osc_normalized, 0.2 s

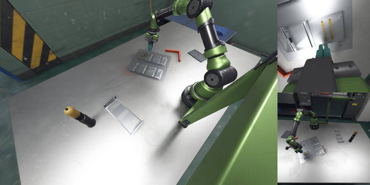R 518 -101 48, -5 15 -99, 92 40 2, 6. Camera 31 455 531, 39 -35 -85, -66 -75 0

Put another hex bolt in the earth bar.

[0.044, 0.046, -0.057, 0.052, 0.012, 0.070, 0.93]
